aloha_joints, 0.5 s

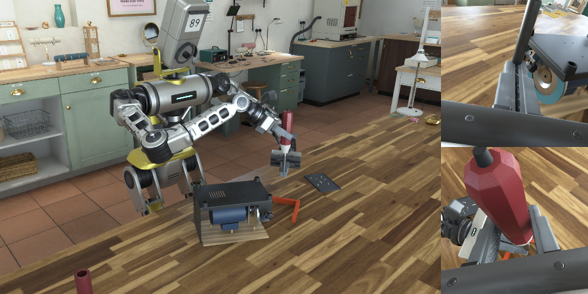R joints 76 13 -65 95 -119 60 18, 506 132 1074, 41 71 -57, 86 -51 0, 33. L joints 22 54 -41 103 -46 21 -81, 500 140 922, 57 -81 -13, -82 -58 1, 2. Torso joints 392. Base. Camera 1279 -859 1531, -69 62 -38, 67 75 0
[0.392, 0.945, -0.711, 1.805, -0.797, 0.365, -1.417, 0.02, 1.334, 0.221, -1.126, 1.653, -2.073, 1.049, 0.315, 0.30, 0.392, 0.000, 0.000, 0.000]

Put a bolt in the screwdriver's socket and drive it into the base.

[0.387, 0.942, -0.703, 1.807, -0.793, 0.367, -1.422, 0.04, 1.341, 0.219, -1.121, 1.650, -2.067, 1.052, 0.315, 0.21, 0.392, 0.000, 0.000, 0.000]
